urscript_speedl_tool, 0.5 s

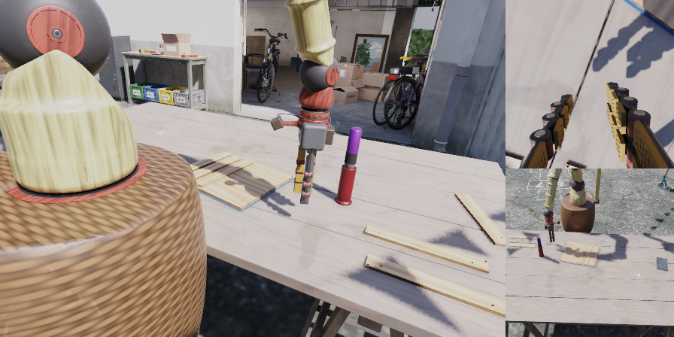R 140 356 670, -1 100 1, 7 -1 100, 41. Base. Camera 437, 2 41 91, 100 -4 0

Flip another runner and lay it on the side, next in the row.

speedl(in_tool([-0.214, -0.037, -0.012, 0.01, 0.00, 0.64]), a=5)
rq_move(134)
set_base([0.000, 0.000, 0.000])
